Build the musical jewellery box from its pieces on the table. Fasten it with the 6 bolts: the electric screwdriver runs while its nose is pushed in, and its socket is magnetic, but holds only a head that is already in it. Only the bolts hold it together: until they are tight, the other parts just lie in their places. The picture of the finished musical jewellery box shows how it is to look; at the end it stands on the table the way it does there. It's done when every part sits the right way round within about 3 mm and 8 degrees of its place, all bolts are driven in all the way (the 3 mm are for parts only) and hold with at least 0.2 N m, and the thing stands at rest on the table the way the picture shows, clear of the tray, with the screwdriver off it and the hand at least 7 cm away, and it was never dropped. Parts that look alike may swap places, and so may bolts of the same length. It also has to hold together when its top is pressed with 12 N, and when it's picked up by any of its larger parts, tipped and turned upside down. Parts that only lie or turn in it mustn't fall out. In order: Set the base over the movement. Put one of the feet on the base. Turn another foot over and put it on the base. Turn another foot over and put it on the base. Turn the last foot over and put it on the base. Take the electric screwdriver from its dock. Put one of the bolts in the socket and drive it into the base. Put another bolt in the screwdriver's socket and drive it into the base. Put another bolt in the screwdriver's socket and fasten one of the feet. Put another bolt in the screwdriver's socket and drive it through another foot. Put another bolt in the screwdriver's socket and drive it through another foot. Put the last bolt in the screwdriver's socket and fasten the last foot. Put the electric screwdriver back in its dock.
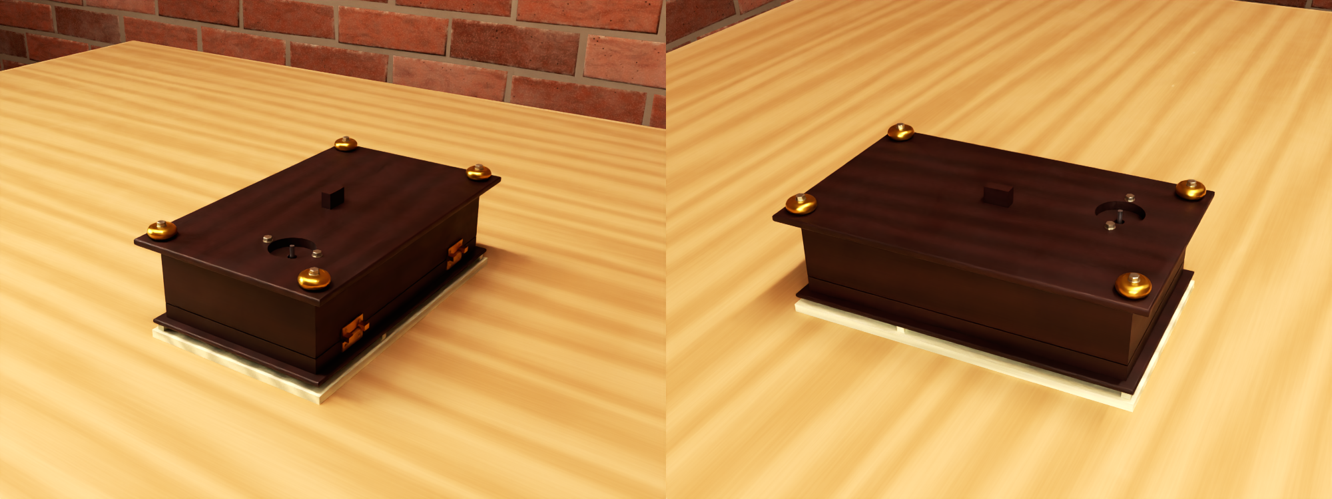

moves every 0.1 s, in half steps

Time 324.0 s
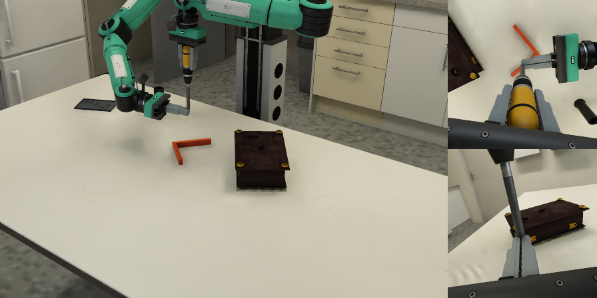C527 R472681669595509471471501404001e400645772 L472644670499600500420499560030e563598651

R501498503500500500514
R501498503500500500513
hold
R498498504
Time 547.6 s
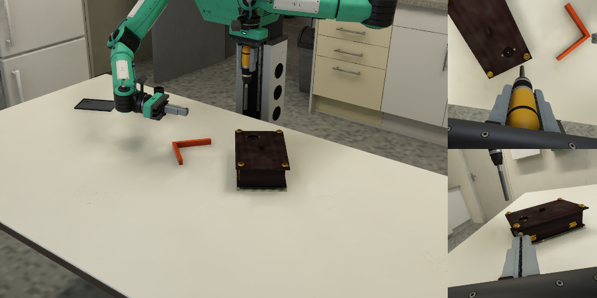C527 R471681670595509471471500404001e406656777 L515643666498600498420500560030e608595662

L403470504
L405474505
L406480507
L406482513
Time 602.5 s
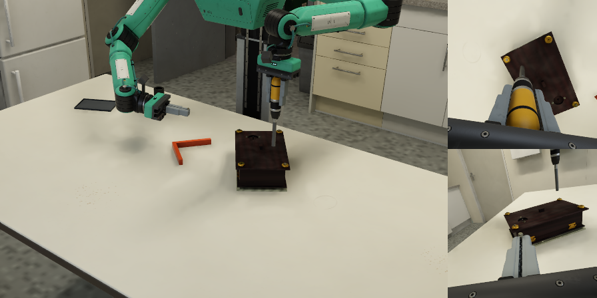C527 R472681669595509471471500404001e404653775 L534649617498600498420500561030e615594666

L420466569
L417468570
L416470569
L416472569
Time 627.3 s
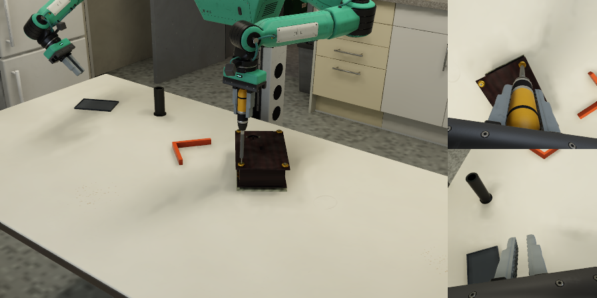C527 R373670732568570480471500404013e364611830 L513657608498600498420500561030e595599657

L500504500
L500504500
L501502503
hold
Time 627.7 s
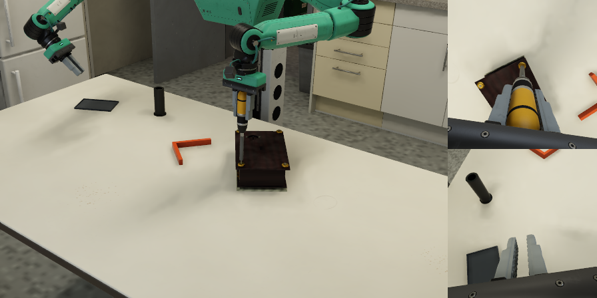C527 R373670732568570480471500404013e364611830 L513658608498600498420500561030e595600657

hold
hold
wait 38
L499496502
hold
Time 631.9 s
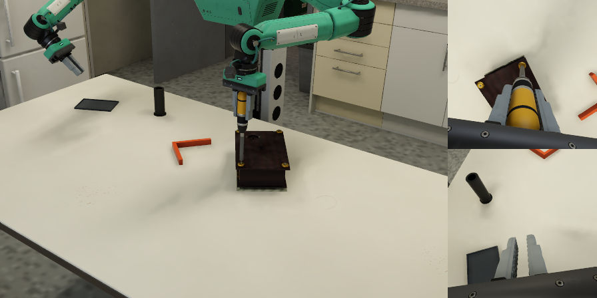C527 R373670732568570480471500404013e364611830 L513658608498600498420500560030e595600657

L499496502
L500496500
L498496499
L497496501
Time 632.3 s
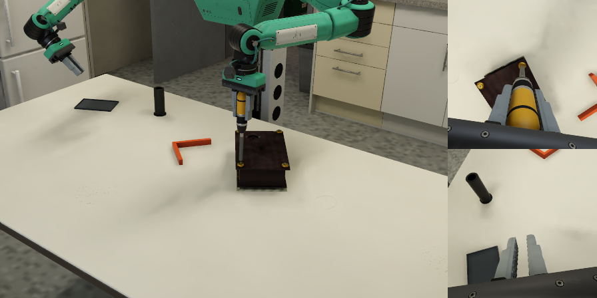C527 R373670732568570480471500404013e364611830 L512658608498600498420500560030e594600657

hold
L501498503
L501500503
L502502501
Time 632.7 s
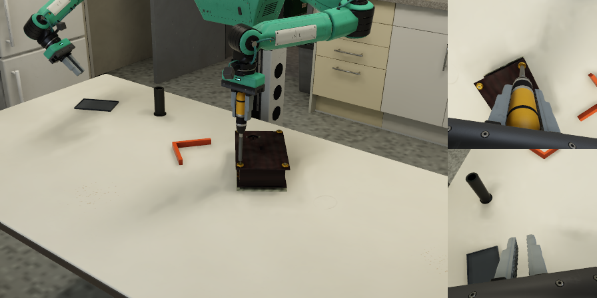C527 R373670732568570480471500404013e364611830 L512659608498600498420500561030e594600657

hold
L501498503
hold
L501498503
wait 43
L501500503
L501504503
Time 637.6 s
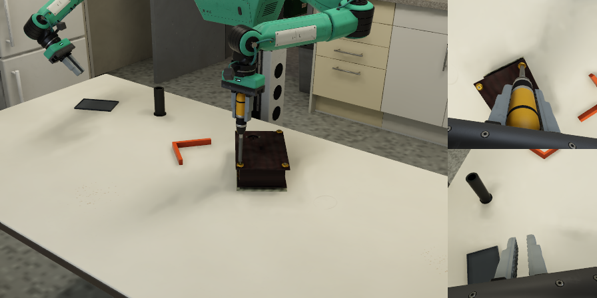C527 R373670732568570480471500404013e364611830 L512659608498600498420500560030e594600657

L501508503
L501510503
L501510503
hold
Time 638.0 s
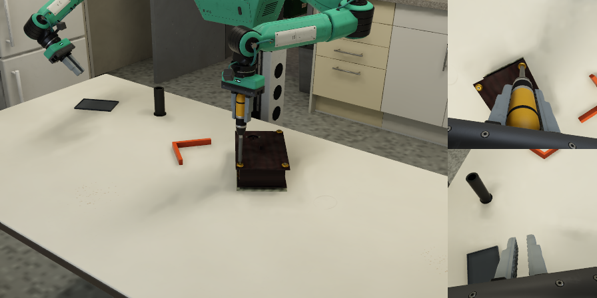C527 R373670732568570480471500404013e364611830 L512660608498600497420500560030e594601657

hold
L504508502
hold
hold
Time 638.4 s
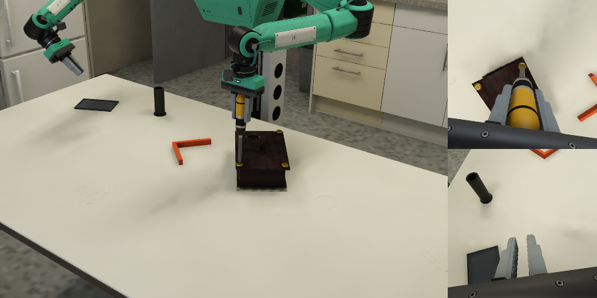C527 R373670732568570480471500404013e364611830 L512660608498600498420499561030e594601657

hold
hold
L502508501
hold
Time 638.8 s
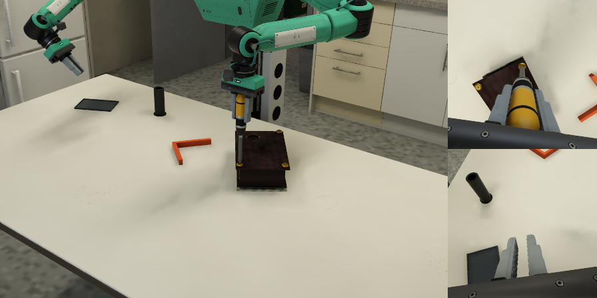C527 R373670732568570480471500404013e364611830 L512660608498600498420500561030e594601657

hold
hold
hold
hold
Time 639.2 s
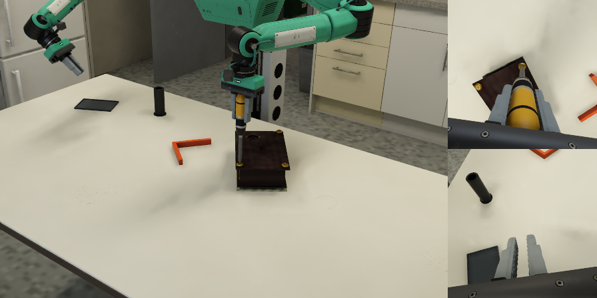C527 R373670732568570480471500404013e364611830 L512660608498600498420500561030e594601657

L503508499
hold
hold
L504510500
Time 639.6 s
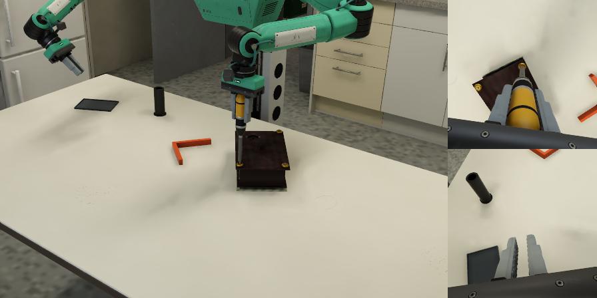C527 R373670732568570480471500404013e364611830 L512660608498600498420500561030e594601657

hold
L502510501
L502512501
hold
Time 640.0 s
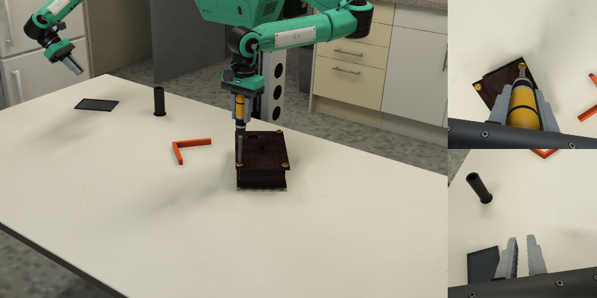C527 R373670732568570480471500404013e364611830 L512660608498600498420500561030e593601656

hold
L502514501
hold
L504514500
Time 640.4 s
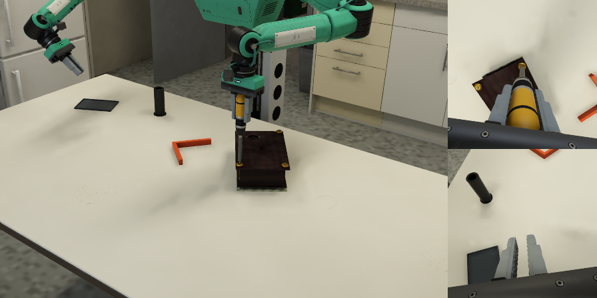C527 R373670732568570480471500404013e364611830 L512660608498600498420500561030e593601656

hold
hold
hold
hold
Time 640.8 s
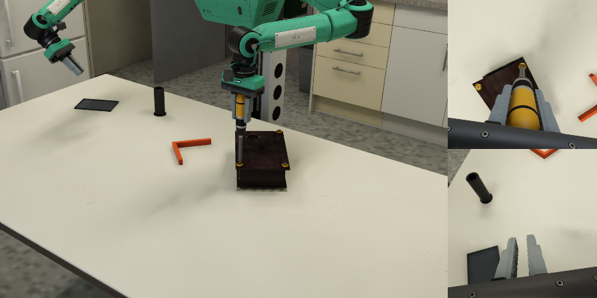C527 R373670732568570480471500404013e364611830 L512660608498600498420500561030e593601656

hold
hold
hold
hold
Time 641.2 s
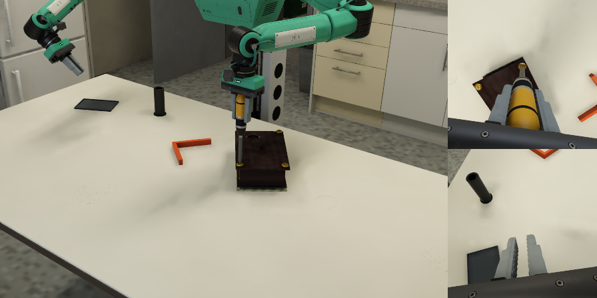C527 R373670732568570480471500404013e364611830 L512660608498600498420500561030e593601656

L504516502
hold
hold
L503518499
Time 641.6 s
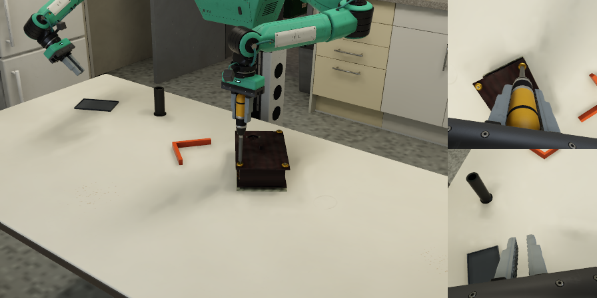C527 R373670732568570480471500404013e364611830 L512660608498600498420500561030e594601657

hold
hold
hold
L504520500
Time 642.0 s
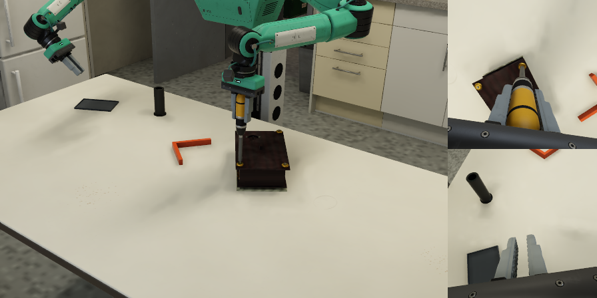C527 R373670732568570480471500404013e364611830 L512660608498600498420500560030e593601656

hold
hold
hold
L501522498
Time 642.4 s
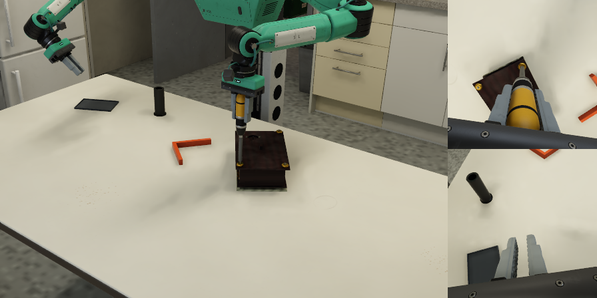C527 R373670732568570480471500404013e364611830 L512660608498600498420500561030e594601657

hold
hold
hold
hold
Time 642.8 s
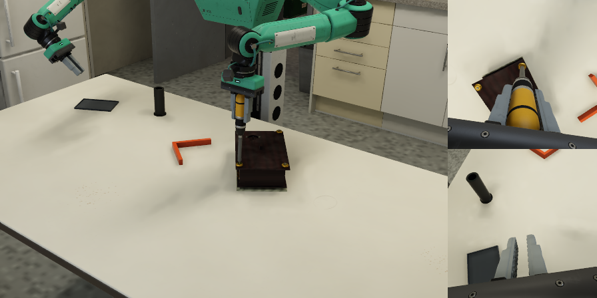C527 R373670732568570480471500404013e364611830 L512660608498600498420500561030e593601656

hold
hold
hold
hold
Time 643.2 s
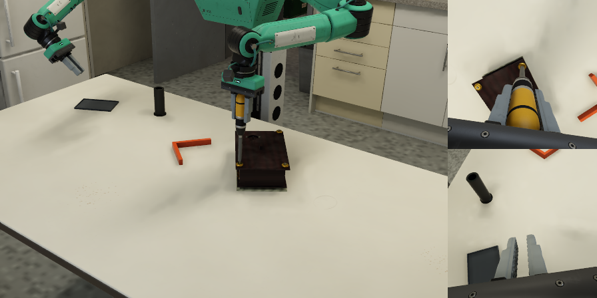C527 R373670732568570480471500404013e364611830 L512660608498600498420500561030e593601656

hold
hold
hold
hold
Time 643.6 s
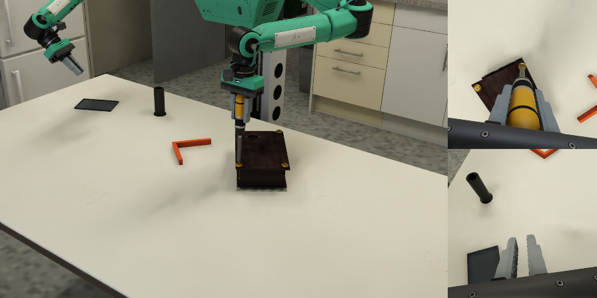C527 R373670732568570480471500404013e364611830 L511660608497600498420499560030e593601657

hold
L506522500
hold
hold
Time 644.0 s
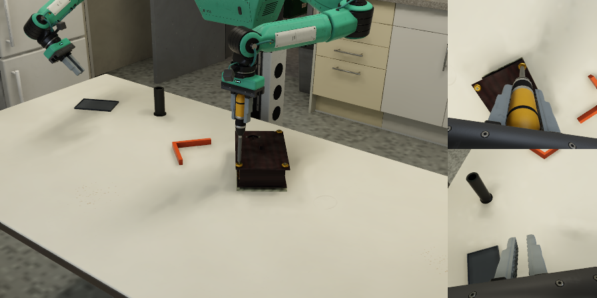C527 R373670732568570480471500404013e364611830 L512660608497600497420499560030e594601657

hold
hold
hold
hold
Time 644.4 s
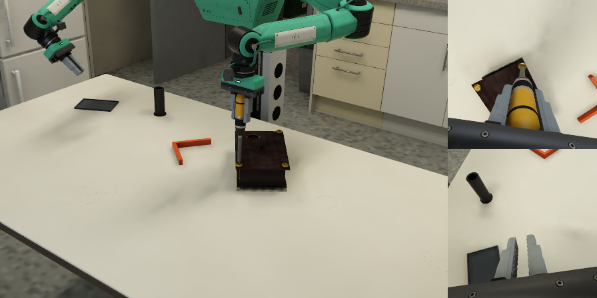C527 R373670732568570480471500404013e364611830 L512660608497600497420500560030e594601657

hold
hold
hold
hold
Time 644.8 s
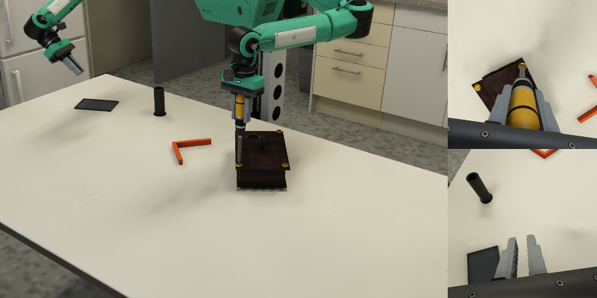C527 R373670732568570480471500404013e364611830 L512660608497600497420499560030e594601657

hold
hold
hold
hold
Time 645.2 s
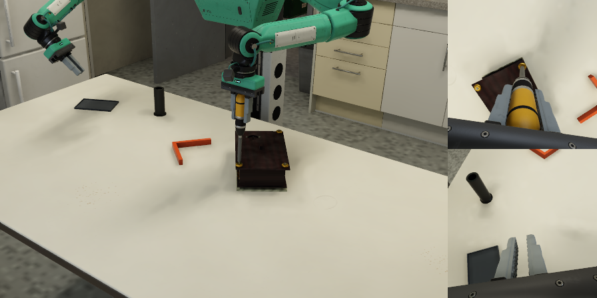C527 R373670732568570480471500404013e364611830 L512660608497600497420500560030e594601657

hold
hold
hold
hold
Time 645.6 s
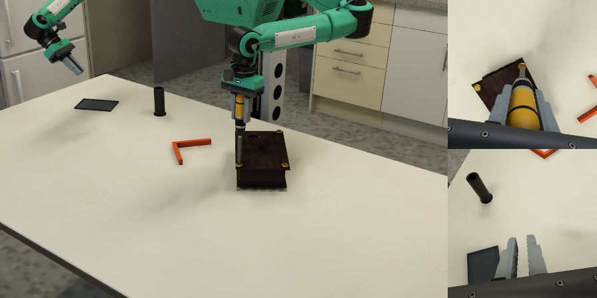C527 R373670732568570480471500404013e364611830 L512660608497600497420500560030e594601657

hold
hold
hold
hold
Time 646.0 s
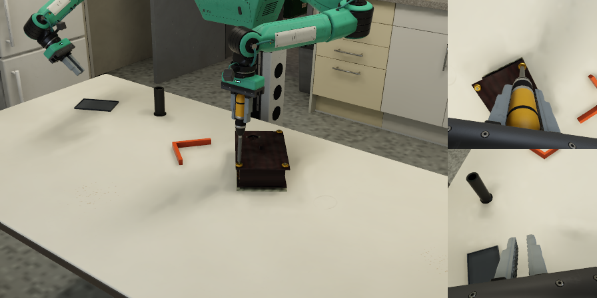C527 R373670732568570480471500404013e364611830 L512660608497600497420499560030e594601657

hold
hold
hold
hold
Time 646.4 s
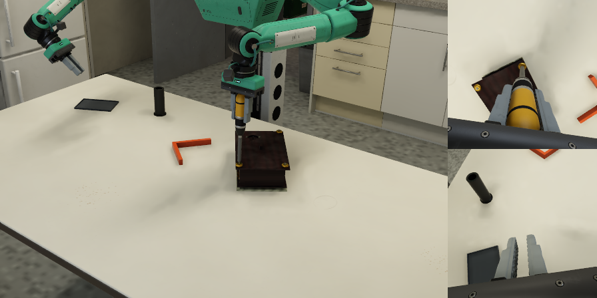C527 R373670732568570480471500404013e364611830 L512660608497600497420499560030e594601657

hold
hold
hold
hold
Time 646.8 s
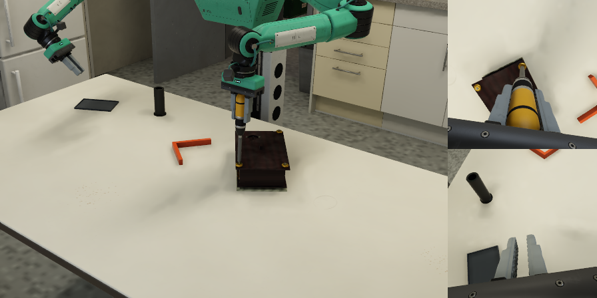C527 R373670732568570480471500404013e364611830 L512660608497600497420500560030e594601657

hold
hold
hold
L504518502
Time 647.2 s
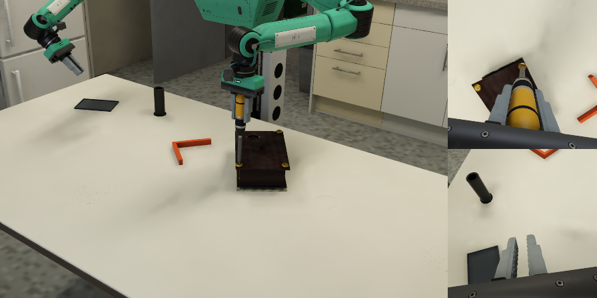C527 R373670732568570480471500404013e364611830 L512660608497600497420500560030e594601657

L504512502
L504508500e494496498
L506504500
L506500502
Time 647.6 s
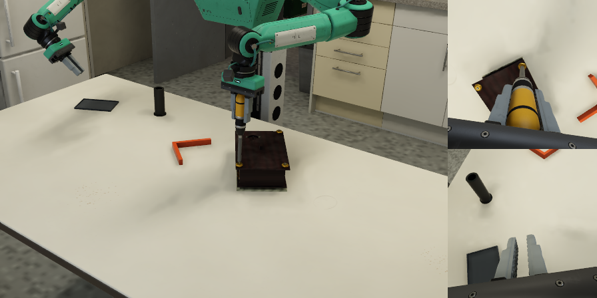C527 R373670732568570480471500404013e364611830 L512660608497600498420499560030e594600656

L504498502
L504494502
L504494502
L504494502
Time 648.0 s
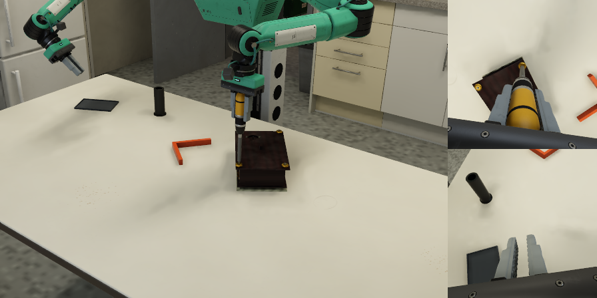C527 R373670732568570480471500404013e364611830 L512659608497600498420499561030e594600657

hold
hold
hold
L504494502
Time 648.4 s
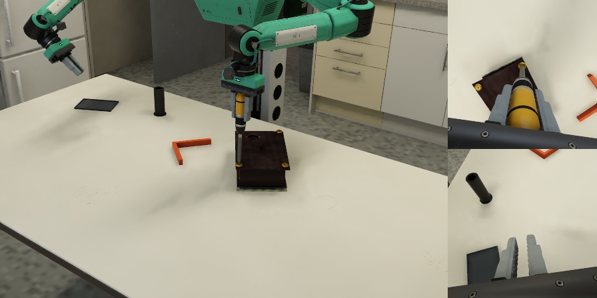C527 R373670732568570480471500404013e364611830 L512659608497600498420499560030e594600657

hold
hold
hold
hold
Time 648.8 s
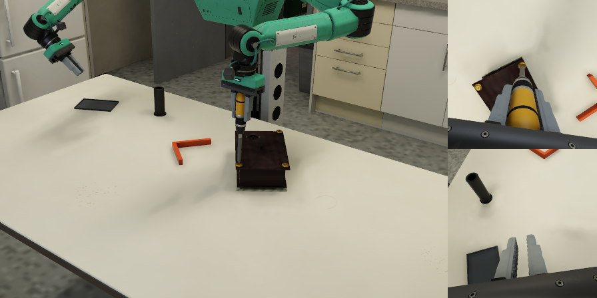C527 R373670732568570480471500404013e364611830 L512659608497600498420499560030e594600657

hold
hold
hold
hold
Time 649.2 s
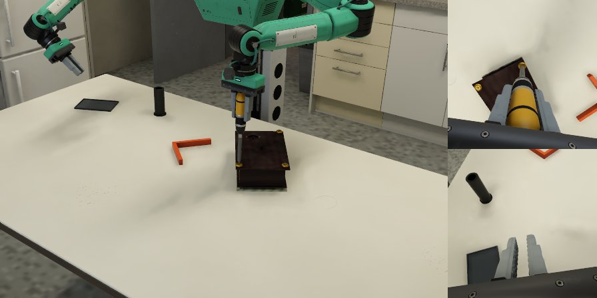C527 R373670732568570480471500404013e364611830 L512659608497600498420499560030e594600657

hold
hold
hold
hold
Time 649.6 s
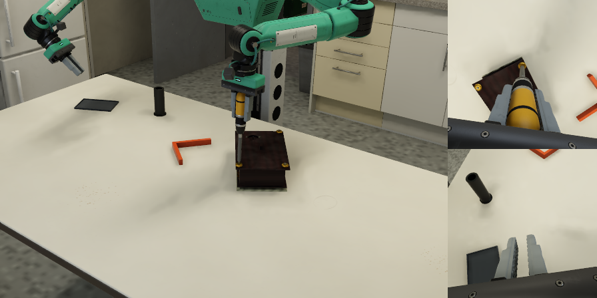C527 R373670732568570480471500404013e364611830 L512659608497600498420499560030e594600657

hold
hold
hold
hold
hold
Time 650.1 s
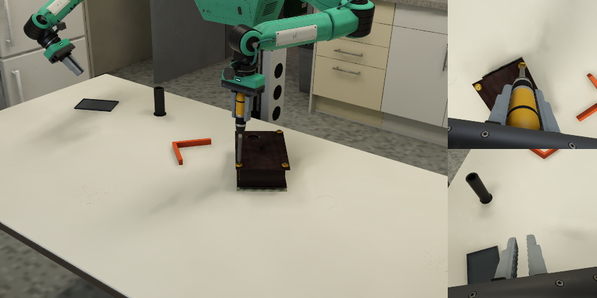C527 R373670732568570480471500404013e364611830 L512659608497600498420499560030e594600657

hold
hold
hold
hold
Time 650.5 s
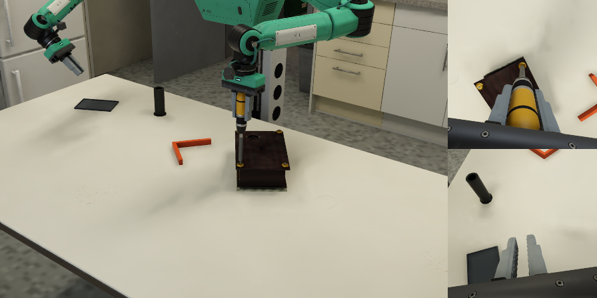C527 R373670732568570480471500404013e364611830 L512659608498600498420500560030e594600657

hold
hold
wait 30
L499494502
L497494503
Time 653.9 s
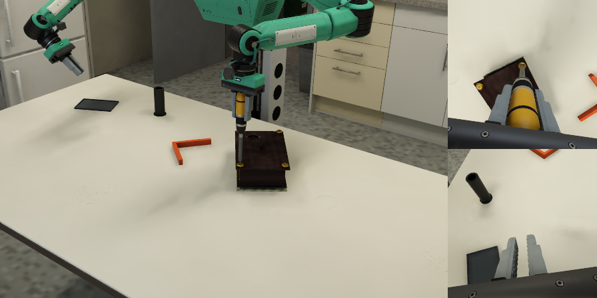C527 R373670732568570480471500404013e364611830 L512659608498600498420500561030e594600656

L497494503
hold
L498496504
hold
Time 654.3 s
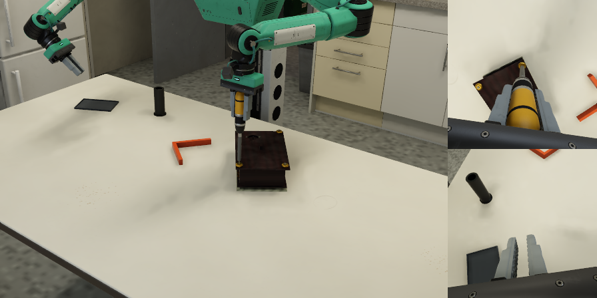C527 R373670732568570480471500404013e364611830 L511658608498600498420500560030e593600656

L499494502
hold
L501494503
hold
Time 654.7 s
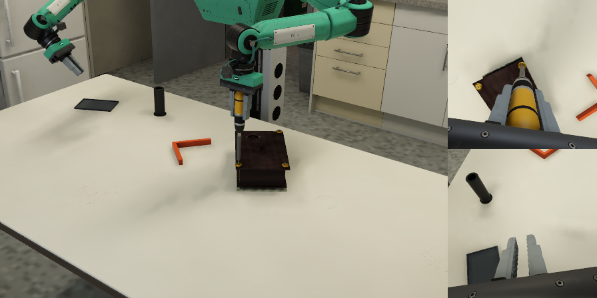C527 R373670732568570480471500404013e364611830 L511658608498600498420500561030e593599656

hold
hold
hold
hold
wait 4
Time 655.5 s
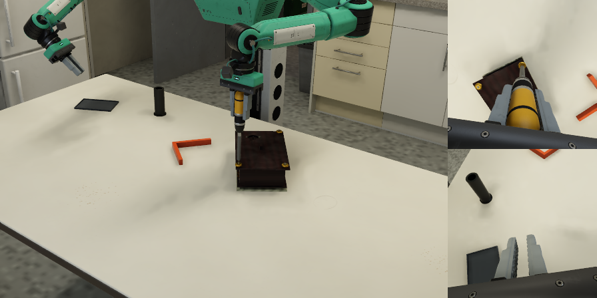C527 R373670732568570480471500404013e364611830 L511658608498600498420500560030e593599656

hold
hold
hold
hold
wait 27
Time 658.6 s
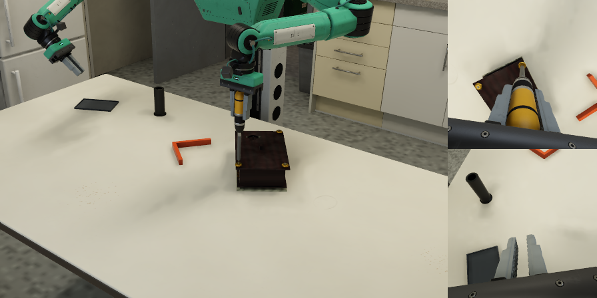C527 R373670732568570480471500404013e364611830 L511658608498600498420500561030e593599656

L504498502
hold
L506496502
L506496502
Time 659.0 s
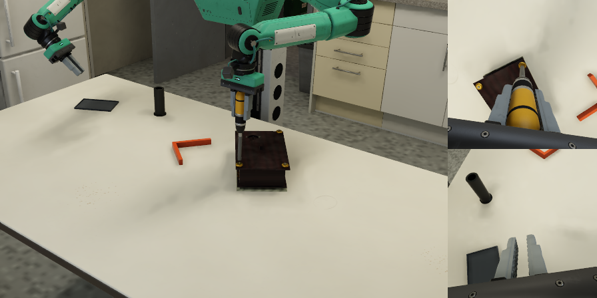C527 R373670732568570480471500404013e364611830 L512658608498600498420500560030e594599656

hold
L504496502
L504496500
hold
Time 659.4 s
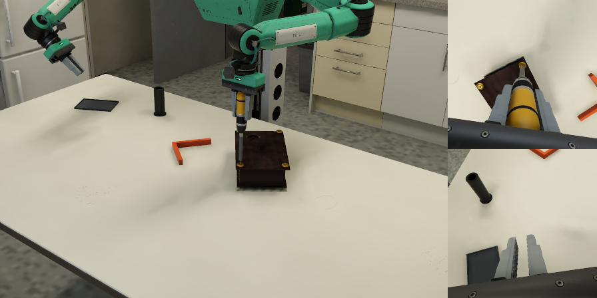C527 R373670732568570480471500404013e364611830 L512658608498600498420500560030e594599657

L504496502
hold
L501496503
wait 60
L500498504
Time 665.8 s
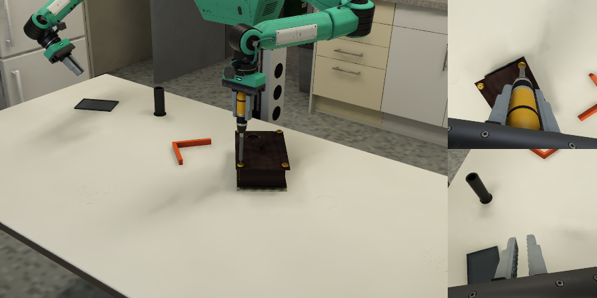C527 R373670732568570480471500404013e364611830 L512658608498600498420500561030e594599657

hold
L501500503
L501500503
L501500503
